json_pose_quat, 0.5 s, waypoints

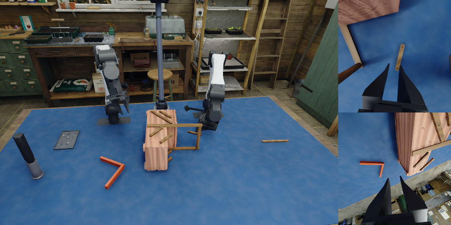R 321 -205 233, 43 23 -87, 3 96 27, 27. L 257 169 49, -5 -15 -99, -87 50 -3, 26. Camera 1113 -134 744, -82 14 -55, 15 99 2
{"right": {"position": [0.321, -0.205, 0.233], "rotation": [0.217, 0.042, 0.967, 0.129], "gripper": 0.027}, "left": {"position": [0.257, 0.169, 0.049], "rotation": [0.061, 0.497, -0.864, 0.052], "gripper": 0.026}}

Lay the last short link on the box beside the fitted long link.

{"right": {"position": [0.272, -0.099, 0.234], "rotation": [0.092, -0.019, 0.975, 0.202]}, "left": {"position": [0.304, 0.215, 0.076], "rotation": [0.026, 0.540, -0.840, 0.042]}}
